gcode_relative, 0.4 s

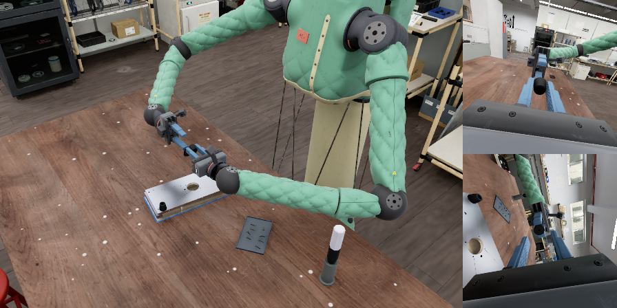R 700 -68 220, 0 100 0, 1 0 100, 44. L 700 -3 219, 0 -100 -2, -100 0 -3, 25. Base. Camera 1260 940 1061, -48 -62 -62, -79 61 0

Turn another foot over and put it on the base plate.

T1 G91 G1 X-12.3 Y-73.6 Z-12.8 A-7.5 B-0.2 C-0.1 S67.6
T2 G91 G1 X-21.8 Y-2.2 Z-21.5 A15.6 B-19.7 C-6.4 S20.5
